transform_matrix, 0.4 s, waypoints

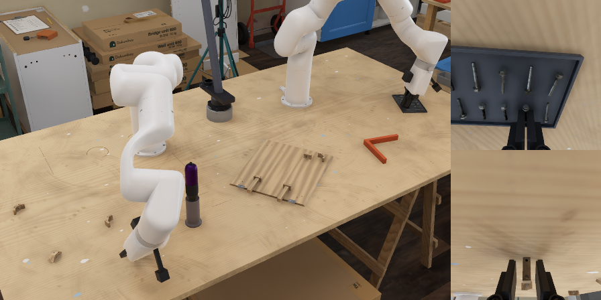R 552 -582 34, -56 -3 -83, 5 -100 0, 22. L 337 657 31, -12 -23 -97, 89 -45 0, 2. Camera 1516 -924 983, -71 45 -54, 53 85 0
right matrix: 0.828 0.051 -0.559 0.552 0.042 -0.999 -0.030 -0.582 -0.560 0.001 -0.829 0.034; gripper: 0.022
left matrix: 0.434 0.894 -0.115 0.337 0.863 -0.449 -0.230 0.657 -0.257 0.000 -0.966 0.031; gripper: 0.002

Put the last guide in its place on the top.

right matrix: 0.828 0.061 -0.558 0.551 0.050 -0.998 -0.035 -0.583 -0.559 0.001 -0.829 0.032
left matrix: 0.433 0.894 -0.117 0.336 0.863 -0.449 -0.232 0.656 -0.260 0.000 -0.966 0.029; gripper: 0.000
